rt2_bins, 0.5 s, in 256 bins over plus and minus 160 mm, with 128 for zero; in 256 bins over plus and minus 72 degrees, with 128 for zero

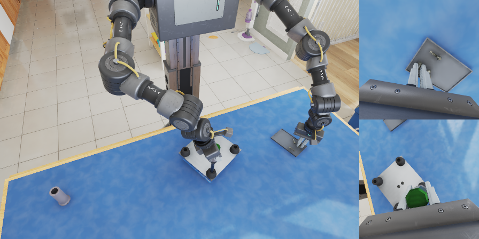R 596 -96 213, 2 43 -90, 100 -3 0, 32. L 570 388 17, 0 0 -100, -75 -66 0, 7. Base. Camera 981 -349 929, -63 18 -75, 31 95 -2

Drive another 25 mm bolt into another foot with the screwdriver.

0 128 128 127 128 128 128 255 129 127 128 128 128 128 232 128 128 128
